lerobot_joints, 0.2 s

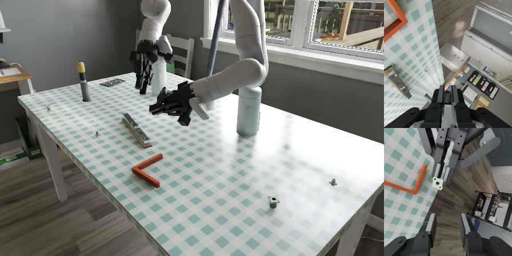R joints 70 34 23 83 -3 22 72, 511 237 1049, 54 45 -71, 59 40 71, 33. L joints -23 33 19 121 -79 79 31, 511 321 991, 51 -75 -43, 64 0 77, 9. Camera 981 1032 1339, -59 -68 -44, -76 65 -1
{"right_j1.pos": 69.9, "right_j2.pos": 33.6, "right_j3.pos": 22.5, "right_j4.pos": 82.8, "right_j5.pos": -2.6, "right_j6.pos": 21.8, "right_j7.pos": 72.0, "right_grip.pos": 38, "left_j1.pos": -23.2, "left_j2.pos": 32.9, "left_j3.pos": 19.2, "left_j4.pos": 121.1, "left_j5.pos": -78.9, "left_j6.pos": 78.8, "left_j7.pos": 30.9, "left_grip.pos": 11}

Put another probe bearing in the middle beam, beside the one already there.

{"right_j1.pos": 69.9, "right_j2.pos": 33.6, "right_j3.pos": 22.5, "right_j4.pos": 82.8, "right_j5.pos": -2.6, "right_j6.pos": 21.8, "right_j7.pos": 72.0, "right_grip.pos": 38, "left_j1.pos": -22.3, "left_j2.pos": 35.2, "left_j3.pos": 16.4, "left_j4.pos": 122.4, "left_j5.pos": -85.3, "left_j6.pos": 80.8, "left_j7.pos": 25.6, "left_grip.pos": 0}
